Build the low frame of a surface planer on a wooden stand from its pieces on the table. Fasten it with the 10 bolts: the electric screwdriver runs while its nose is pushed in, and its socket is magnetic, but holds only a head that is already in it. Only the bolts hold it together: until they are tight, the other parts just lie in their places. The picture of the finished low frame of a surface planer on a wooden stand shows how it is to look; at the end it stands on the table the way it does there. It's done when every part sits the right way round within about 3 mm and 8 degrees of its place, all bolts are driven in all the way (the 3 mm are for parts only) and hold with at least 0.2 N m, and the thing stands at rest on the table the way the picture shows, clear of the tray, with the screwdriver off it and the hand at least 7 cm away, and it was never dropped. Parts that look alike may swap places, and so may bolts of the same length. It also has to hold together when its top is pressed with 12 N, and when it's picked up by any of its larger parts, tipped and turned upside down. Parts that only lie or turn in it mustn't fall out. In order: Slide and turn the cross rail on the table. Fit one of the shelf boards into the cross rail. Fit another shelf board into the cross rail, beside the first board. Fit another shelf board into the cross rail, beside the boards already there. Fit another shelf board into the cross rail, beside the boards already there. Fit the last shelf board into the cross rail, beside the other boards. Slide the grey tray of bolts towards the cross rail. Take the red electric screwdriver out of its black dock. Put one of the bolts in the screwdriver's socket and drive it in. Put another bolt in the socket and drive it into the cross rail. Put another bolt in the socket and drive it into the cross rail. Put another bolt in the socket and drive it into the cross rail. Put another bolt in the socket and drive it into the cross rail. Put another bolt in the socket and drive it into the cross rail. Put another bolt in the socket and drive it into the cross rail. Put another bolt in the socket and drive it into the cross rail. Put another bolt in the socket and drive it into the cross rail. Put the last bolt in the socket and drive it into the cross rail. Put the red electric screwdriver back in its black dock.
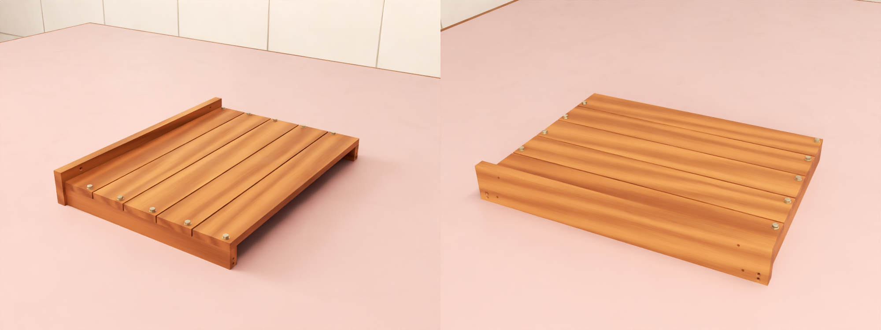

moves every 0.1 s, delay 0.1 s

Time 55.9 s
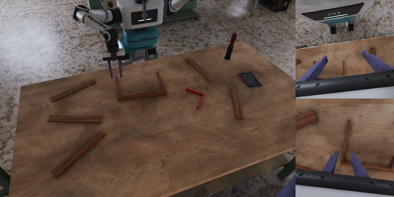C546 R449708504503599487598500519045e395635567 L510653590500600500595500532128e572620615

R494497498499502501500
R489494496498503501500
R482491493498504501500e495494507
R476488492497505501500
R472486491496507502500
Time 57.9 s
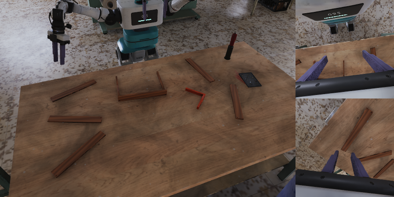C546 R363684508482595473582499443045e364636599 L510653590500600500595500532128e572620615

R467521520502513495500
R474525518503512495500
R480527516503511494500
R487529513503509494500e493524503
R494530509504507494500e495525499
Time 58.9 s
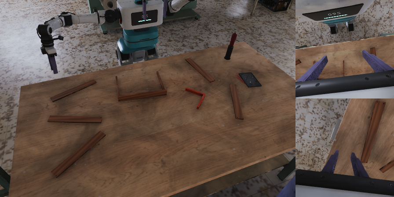C546 R348711521496599487557491418045e355662603 L510653590500600500595500532128e572620615

R519513491503500499500e506513485
R520508489e508510483 Le501500500
R520505487502499500500e509507483
R522499485501499501500
R520495485501499502500e510500482
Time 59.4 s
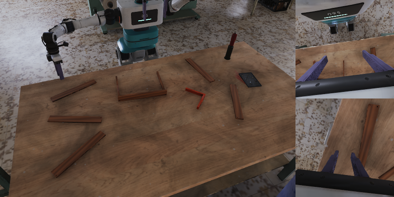C546 R357718516499600492557494418045e359670594 L509653590500600500595500532128e572620615

R517496487501499502500
R516492487500499502500e509497486
R515491489499499503500 Le498503501
R513488489499499504500e508495489
R511489490499499504500 Le499502500
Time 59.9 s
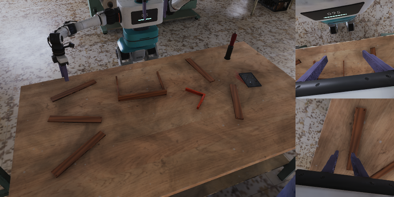C546 R367714508494600492558497419045e364670585 L510653590500600500595500532128e572619615

R509488491499499503500e506491492
R507490493500499503500 Le498502501
R507490493499499502500e505491494
R505493495499500502500 Le498503501
R504492496499500502500e502492498
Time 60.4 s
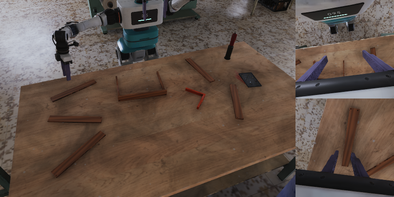C546 R372708503488599491560500420045e369667579 L510653590500600500595500532128e572619615

R503496498 Le498503501
R502496498e500495500
Le498503501
R500500500499500500500e498496502
Le498503500
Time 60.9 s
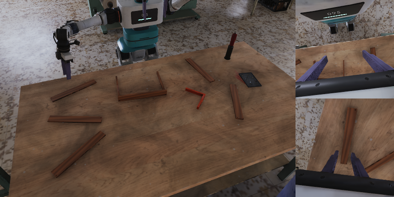C546 R373705502486599490560500420045e370665578 L509653590500600500595500532128e572619615

Re499497501
hold
R500499500500500500500
hold
hold
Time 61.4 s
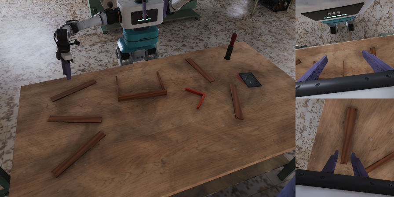C546 R373705502486599490560500420045e369665578 L509653590500600500595500532128e572619615

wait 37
R501500500
R506500501500499500500
R512501502500498500517
R521501504500496500500
R531501505500494500500
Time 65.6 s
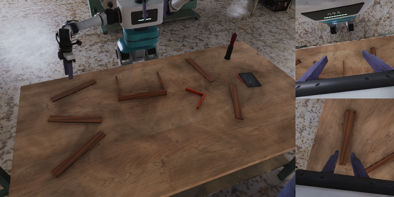C546 R377706503486598490562500421045e369665578 L510653590500600500595500532128e572619615

R538501506500492500500
R543502507501492500500
R544501507501492500500
R542499506501492500500e509498491
R536498506500492500500 Le499502501
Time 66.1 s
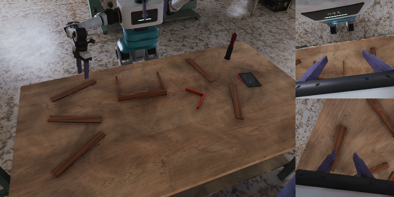C546 R399706506487598488573501431062e372666576 L510653590500600500595500532128e572619615

R531499506500493499500e508499493
R522501504501496499500
R514500502500498500500
R507501501500499500500
R502500500
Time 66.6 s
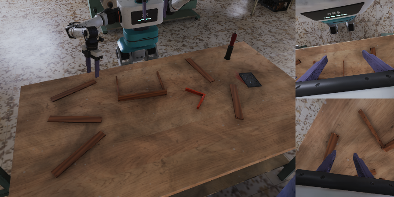C546 R412706508488598487579501438062e376666572 L510653590500600500595500532128e572619615

hold
hold
hold
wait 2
B509500500
B523500500
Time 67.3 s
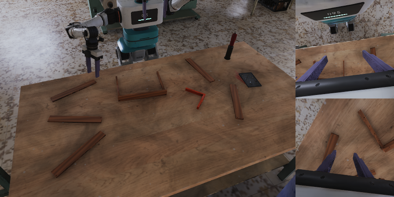C546 R412706508488598487579501438062e376666572 L510653590500600500595500532128e572619615

B536500501
R502502498 B539500501
B532500501
R499499501 B516500500
R496498503 L498499502 B503500492
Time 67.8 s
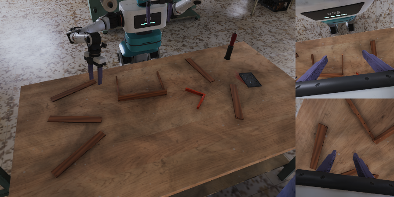C546 R419706491488598487579501438062e382666556 L516653573500600500595500533128e578619599

R487498507500502500500 L494499500499502500500 B498500476
R475500511500505500500 L488500496500505500500 B498500459
R468502515500506499500 L483501494500506500500 B499500447
R471500517500505499500 L484500496500506499500 B500500442
R481499513500504500500 L490499498 B501500443
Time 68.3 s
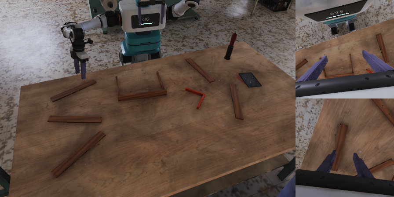C546 R388706509486599490564501424062e367666574 L500653570500600500599500513128e568619587

R495500504 L498500499 B501500452
R509500494501498500500 L506500500500499501500 B500500467
R521500483500495500500 L513500501500496501500 B500500486
R527499476500494501500 L517500502500494500500
R526500478500495501500 L516500501500494500500
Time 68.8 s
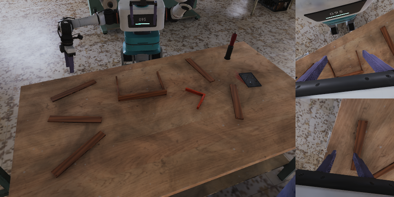C546 R374706520486599491556500417062e358666593 L492653569500600500600500502128e558619575

R516500487500497500500 L510500501500496500500
R507500495500498500500
R502500498
hold
L501500500
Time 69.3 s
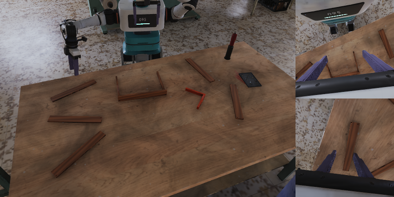C546 R381706514485598491560501420062e362666585 L496653569500600500600500507128e563620576

R500500500
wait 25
R498499497
R496499494
R493500488
R490500481
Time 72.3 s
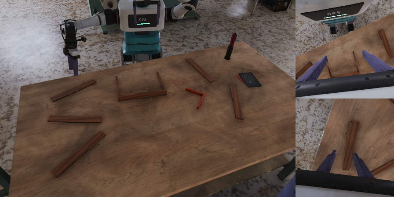C546 R380706513486599491560501420062e363666584 L496653569500600500600500507128e563620576

R489500479
R488499481
R490499486499500500500
R494499490
R497500495
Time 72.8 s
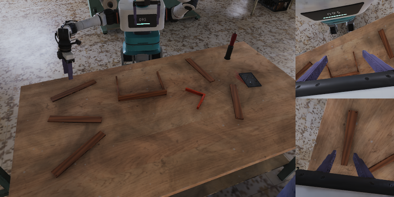C546 R374705503486599491560501420062e367665578 L496653569500600500600500507128e563620576

hold
hold
hold
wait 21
R500501500
R500504499
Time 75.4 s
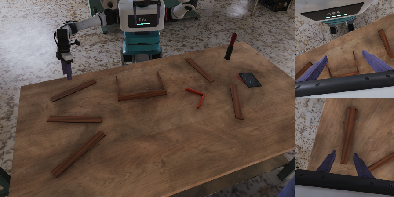C546 R373705502486599490560501420062e368665578 L496653569500600500600500507128e563620576

R500509498
R499517497
R499523495
R499527494
R499528493
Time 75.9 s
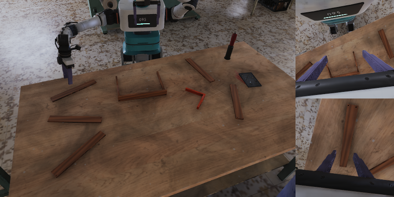C546 R373714500486599490560501420062e368668578 L496653569500600500600500507128e563620576

R498527494
R498526495
R498523497
R498519498
R498516499
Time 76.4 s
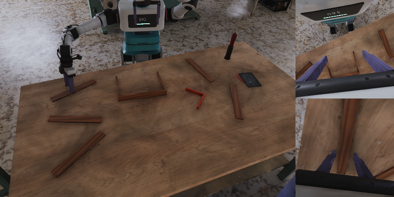C546 R372728498486599491560501420062e368673577 L496653569500600500600500507128e563620576

R498513499
R498509500
R499505500
R499503500
R499503500
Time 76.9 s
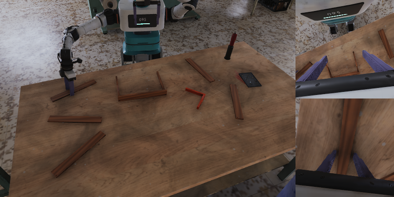C546 R371734498486599490560501420062e368675578 L496653569500600500600500507128e563620576

hold
hold
R500502500500499500460
R500501500500499500460
R500501500500500500460
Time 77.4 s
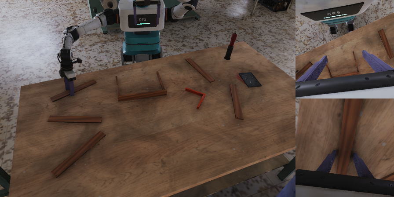C546 R371734497486599490561500421062e368675578 L496653569500600500600500507128e563620576

hold
R500501500500500500460
R500502500500500500490
R500501500500500500490
R500499500500500500490
R500497501
R500490500
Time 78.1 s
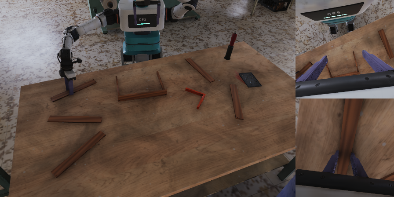C546 R371734498486599490561500420041e368675578 L496653569500600500600500507128e563620576

R500483499
R501481500e501490497
R501481501
R500485502
R499490500
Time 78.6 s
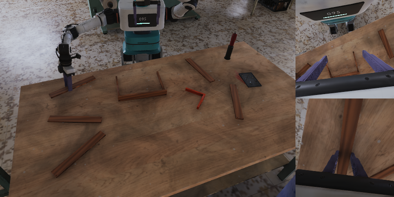C546 R371725498486598489561500420041e368672578 L496653569500600500600500507128e563619576

R499494500501500500500
hold
hold
hold
hold
hold
hold
R500500500
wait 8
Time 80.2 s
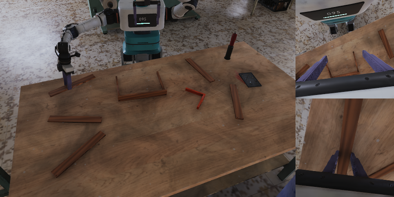C546 R371723498486599490561501420041e368671577 L496653569500600500600500507128e563619576

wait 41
R502499500500500499500 L500499500500500501500
R506498502500499497500 L500496499500499502500
R513496504500499495500 L499492498501497505460e507496508
R521492506501498491500 L498486497502495509460e512492513
R530488508502497487500 L498481496502494511460e516491514
R537486509502496484500 L496479494503493514500e518491514
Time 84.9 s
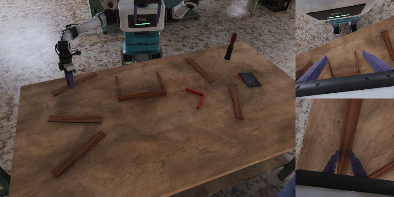C546 R377721499495599490562496422041e368671578 L496649568492600502599508511128e566618579

R539486510502496482500 L494480493503492516460
R539487512503496481500 L495482493503492516470
R539487513503496481500e497501504 L495486493503492516500
R540486514502496482500 L496490492503492516500
R540484514502496482500 L497494491503492516500e524514503
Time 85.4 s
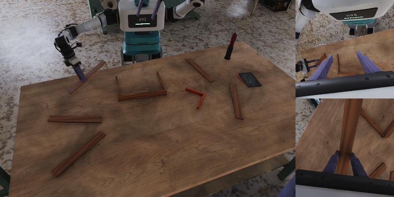C546 R398714505528596495563478426041e367672579 L493639565464593505590534526085e576618582

R540485514503496482500 L497496491503492516500
R540486513503496481500 L497498491504492516500e524522499
R541485513502496481500 L497501491504492516500
R541485513502496482500 L497503490503492516500
R541484513502496482500 L498504491503492516500
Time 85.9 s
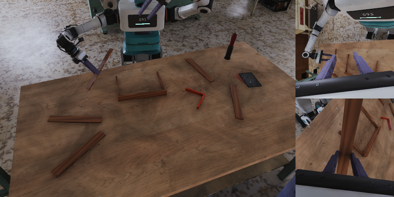C546 R420705512559581501557459429041e366675581 L491637560437577503571556543062e590629583

R540483513502496481500 L498505491503492516500
R539481513502496482500e500508502 L498507492503492516500
R538481514502496482500 L498509492503492516500
R537481514502496482500 L498512491504492516500
R536481514502496481500 L498515491503492516500
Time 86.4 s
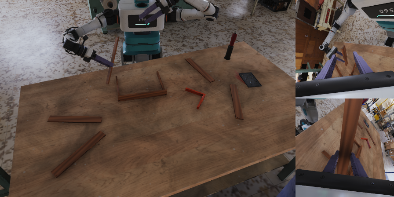C546 R443695519582556509546443432041e366681582 L489640555416554495543571556062e603643587

R536480514502496481500 L499519492503492516500
R537480514502496482500 L499522492503492516500
R538482513502496482500e509516496 L500526491503492516500e516528519
R537482513502496482500 L500528491503493515500
R537481513503496482500 L501528493503494513500
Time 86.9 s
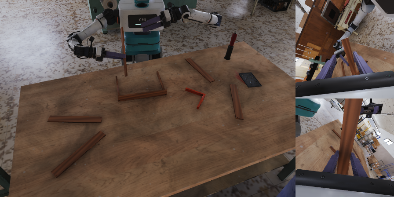C546 R464685527596524517529432433041e369690581 L489652550405527484511575565062e614660596

R535482512502496482500e521528495 L501524495503494511500
R530484511502497484500e523529496 L501517496502496508500
R523487510502498488500e521527498 L500510498501498504500
R515492507501498492500 L499504499500499501500
R509496504500499495500
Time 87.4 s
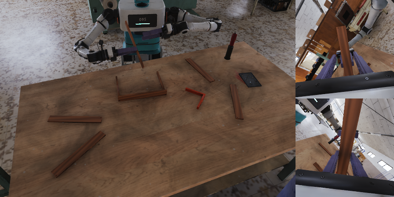C546 R481676533597494524512428431041e380704579 L489663547404511476491573568062e617671602

L500500500
R501500501500500499500
L500500500
hold
hold
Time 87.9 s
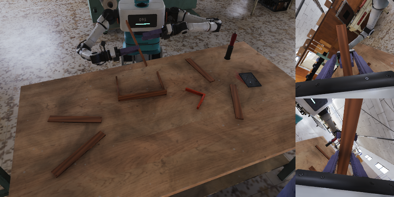C546 R484675534596489524509428431041e382706579 L489663547404511476491573568062e617671602

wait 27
L499500500
L497501499
L493502497
L488502496
L484502495500501501500
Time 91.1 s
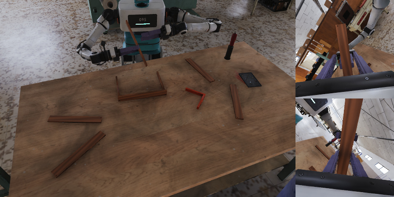C546 R484675534596489524509428432041e382706579 L486664546404511476491573568062e616670600

L483502495
L484503495
L487502496
L489502497
L492502497
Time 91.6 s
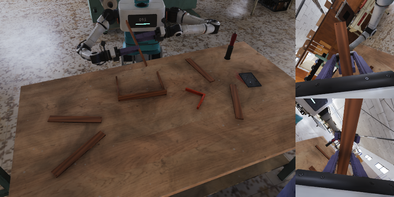C546 R484675534596489524509428432041e382706579 L478665544403510477491573568062e611669592

L494501497
L496501498
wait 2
L500500500500500500460
L500500500500500500460
L500500500500500500460
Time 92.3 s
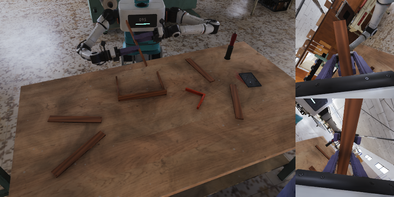C546 R484675534596489524509428432041e382706579 L475665543403510477491573568062e609667589

hold
L500500500500500500460
L500500500500500500490
L500500500500500500490
L500500500500500500490
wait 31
R500500500500500500521
hold
hold
hold
hold
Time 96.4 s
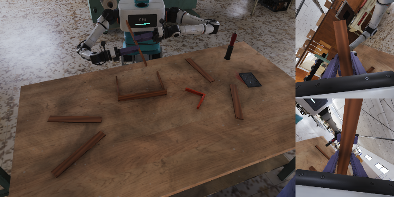C546 R484675534596489524509428432041e382706579 L475665543403510477491573568041e609667589

L500500500
R499500500
R497501500
R494502499
R490501498
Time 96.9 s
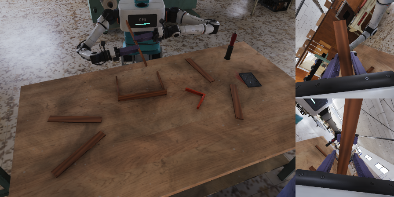C546 R483675534596489524509428432062e382706579 L475665543403510477491573568041e609667589

R486501497e499501503
R480502495e500504504 L500498498501500501500
R476503494 L500496495503499502500
R475503493 L500493491505497504500
R476503493 L501488486507496506500
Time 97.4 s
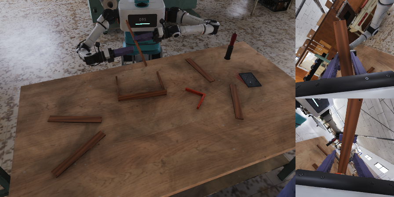C546 R474676532596489524509428431062e381707581 L475665542403509476490571570041e609668589

R482502495 L502484481510495508500
R489501497 L503481477512494510500
L503480476513494510500
L504480475513494510500
L504479474513494511500
